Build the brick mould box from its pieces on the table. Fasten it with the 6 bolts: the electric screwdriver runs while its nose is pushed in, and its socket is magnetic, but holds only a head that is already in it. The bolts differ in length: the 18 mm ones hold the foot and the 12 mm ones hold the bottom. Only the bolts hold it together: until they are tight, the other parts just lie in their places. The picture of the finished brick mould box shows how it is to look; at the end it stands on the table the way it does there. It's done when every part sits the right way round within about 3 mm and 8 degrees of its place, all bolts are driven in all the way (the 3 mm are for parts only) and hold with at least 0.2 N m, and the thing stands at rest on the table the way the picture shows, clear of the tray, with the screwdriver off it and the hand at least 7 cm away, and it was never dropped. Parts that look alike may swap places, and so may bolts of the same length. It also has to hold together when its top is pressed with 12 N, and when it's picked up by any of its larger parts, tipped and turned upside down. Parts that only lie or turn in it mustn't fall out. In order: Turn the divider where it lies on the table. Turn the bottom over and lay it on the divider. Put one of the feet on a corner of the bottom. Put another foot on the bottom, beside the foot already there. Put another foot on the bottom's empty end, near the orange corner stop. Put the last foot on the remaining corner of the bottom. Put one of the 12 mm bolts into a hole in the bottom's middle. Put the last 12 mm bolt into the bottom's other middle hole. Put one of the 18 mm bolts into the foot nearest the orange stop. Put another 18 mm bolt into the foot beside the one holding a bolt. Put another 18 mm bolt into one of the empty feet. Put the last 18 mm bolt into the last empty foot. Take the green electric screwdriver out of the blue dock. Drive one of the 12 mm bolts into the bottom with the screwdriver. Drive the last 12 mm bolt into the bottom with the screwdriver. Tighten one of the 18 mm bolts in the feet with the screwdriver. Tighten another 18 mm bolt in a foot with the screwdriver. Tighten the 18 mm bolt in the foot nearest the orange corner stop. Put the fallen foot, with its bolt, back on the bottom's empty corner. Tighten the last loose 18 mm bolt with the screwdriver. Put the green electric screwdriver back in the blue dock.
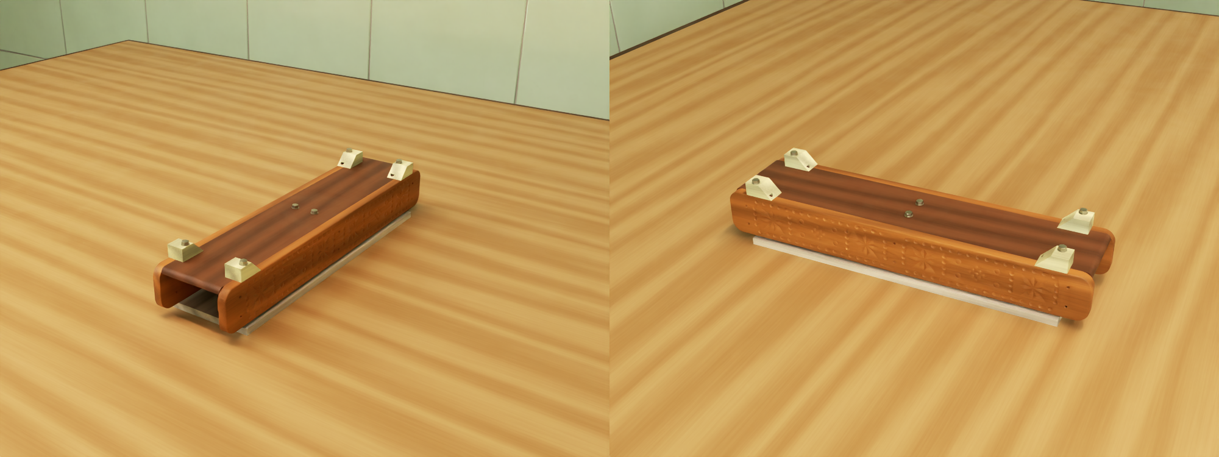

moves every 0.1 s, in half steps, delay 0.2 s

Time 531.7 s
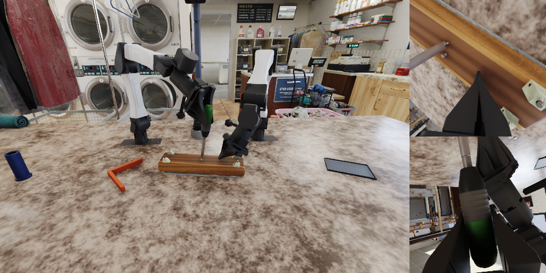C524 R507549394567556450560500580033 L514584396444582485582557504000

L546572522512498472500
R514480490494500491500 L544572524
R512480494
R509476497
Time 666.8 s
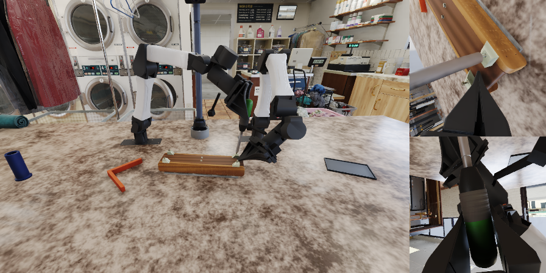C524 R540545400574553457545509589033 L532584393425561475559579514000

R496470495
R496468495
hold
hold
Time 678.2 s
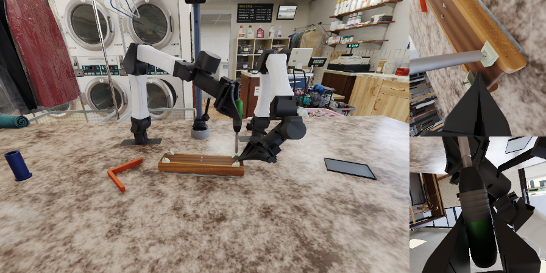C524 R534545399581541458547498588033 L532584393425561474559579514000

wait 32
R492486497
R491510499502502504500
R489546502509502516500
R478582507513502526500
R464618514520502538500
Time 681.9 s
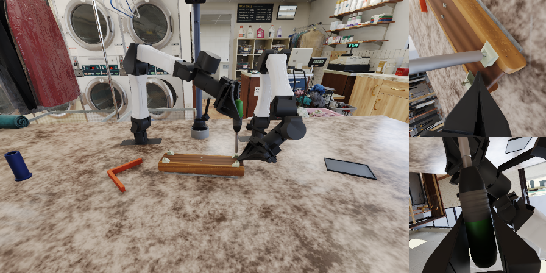C524 R534545399581541458547498588033 L532584393425561474559579514000

R457630516522502542500
R457628516523502540500
R457628516
hold
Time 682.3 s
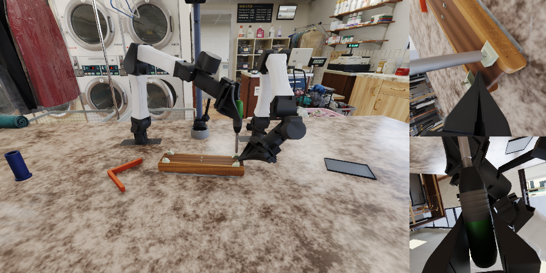C524 R534546399581542459546498589033 L532584393425561474559579514000

R457628516
hold
hold
hold
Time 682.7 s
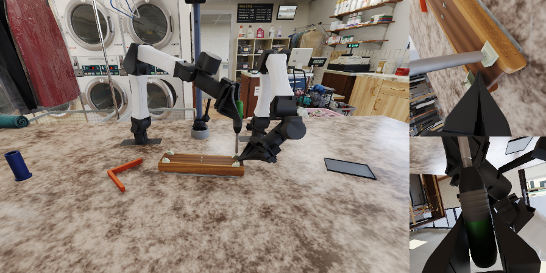C524 R534547399581542459546498589033 L532585393425561474559579514000

hold
R459628517
R459630520522502542500
R458630525521500544500
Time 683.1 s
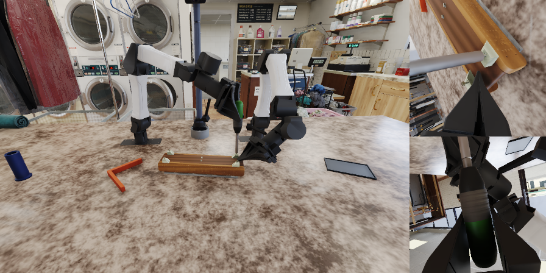C524 R534547399581542459546498589033 L532585393425561474559579514000

R458628525
R458630525520500545500
hold
R460628523
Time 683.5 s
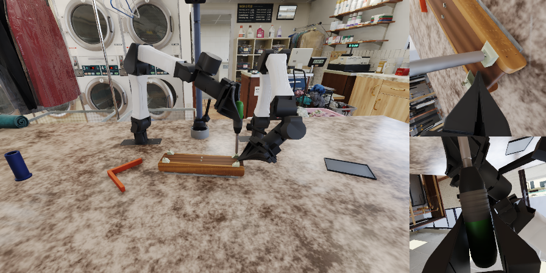C524 R535547400581542459546499589033 L532585393425561474559579514000

hold
R460628523
hold
hold
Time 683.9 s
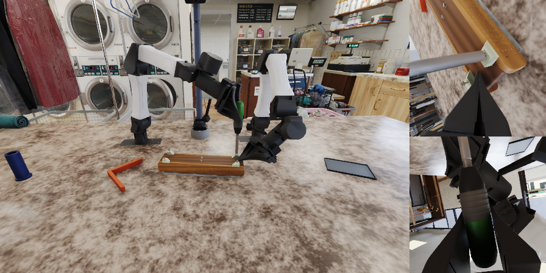C524 R535547400581543459546499589033 L532585393425561474559579514000

R460626523520500545500
hold
R458628525
R457630524519500543500
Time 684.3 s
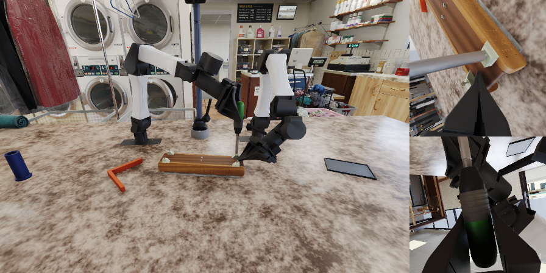C524 R535547400580544459546500589033 L532585393425561474559579514000

R457632524
hold
R457634524
R454632524
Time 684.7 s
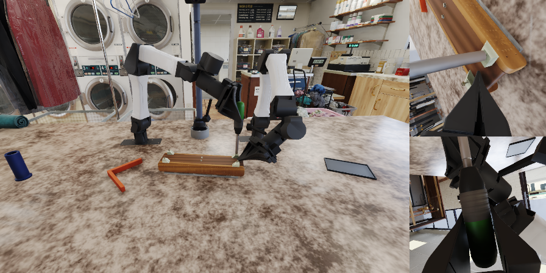C524 R535548400580544459546500589033 L532585393425561474559579514000

hold
R457630524
hold
R457630524
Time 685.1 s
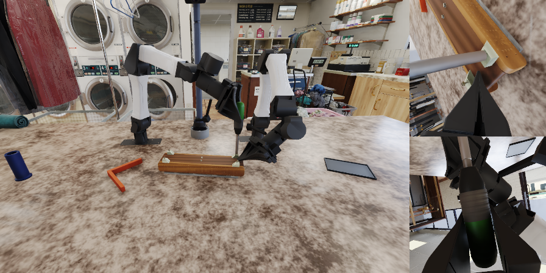C524 R535548400580544459546500589033 L532585393425561474559579514000

hold
R457632524
hold
hold
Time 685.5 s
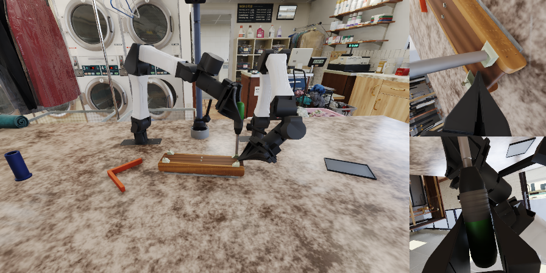C524 R535548400580544459546500589033 L532585393425561474559579514000

R457632524
hold
hold
hold
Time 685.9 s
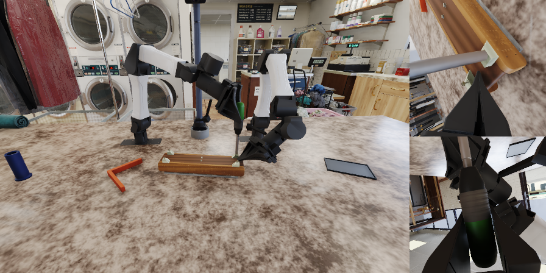C524 R535548400580544459546500589033 L532585393425560474559579514000

R455632522
hold
hold
R455632522
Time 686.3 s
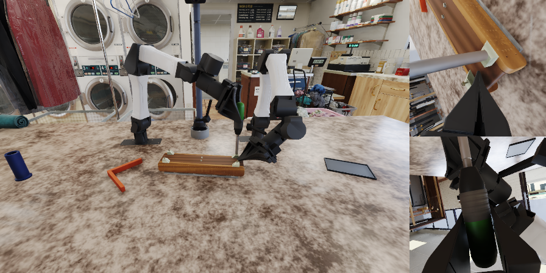C524 R535548400580543459545500589033 L532585393425560474559579514000

hold
hold
hold
hold
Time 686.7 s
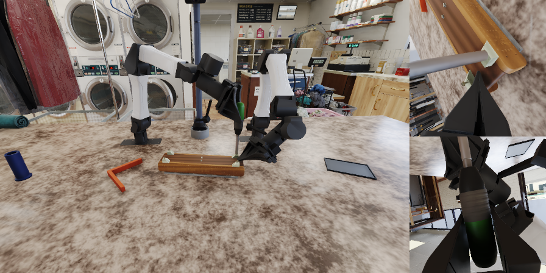C524 R535548400580543459545500589033 L532585393425560474559579514000

hold
R459618520518502537500
R473586515515500527500
R485552507509500518500
R499520502504500508500
R508486499498500499500
R513454495494500488500
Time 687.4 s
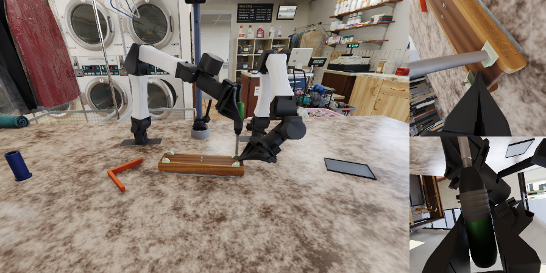C524 R535547400581543459545500589033 L532585393425560474559579514000

R516426491489500480500
R516406494487500476500
R517390497485500473500
R515376496482500470500
R515366496481498467500 L536582522515494464500
R515366496
R514372498481500467500
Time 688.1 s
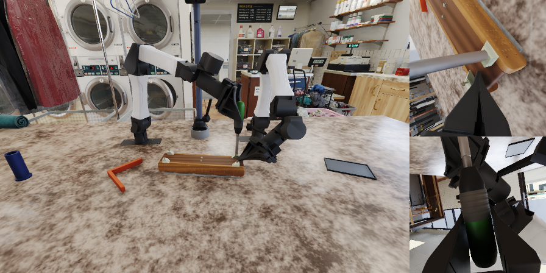C524 R535546400581542458546500589033 L532584393425560474559580514000

hold
hold
hold
hold
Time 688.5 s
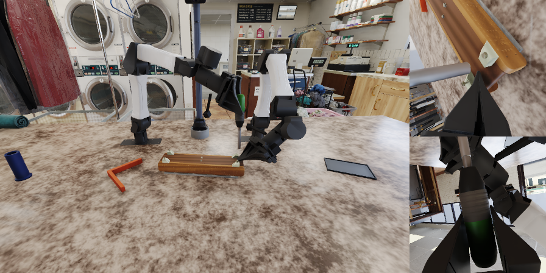C524 R536539400582537457546500589033 L532584393425560474559579514000

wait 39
R504414498480500483500
R496412495474500492500
R497422473474504502500
R507436444480510508500
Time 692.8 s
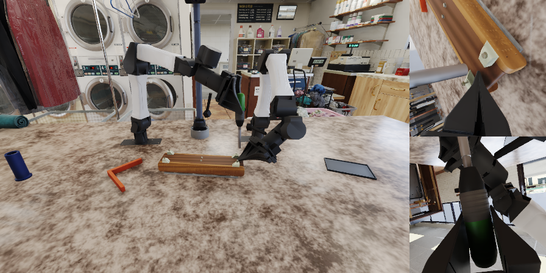C524 R535539400582537457546502589033 L532584393425560474559579514000

R528450429489514505500
R537470426500518497500
R533484438503518492500
R526488452503514492500
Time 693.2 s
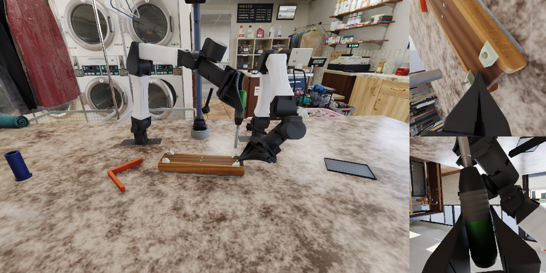C524 R536537392575545451549513586033 L532584393425560474559579514000

R521488466
R518482474496506488500
R514460480493504483500
R510438485489502478500
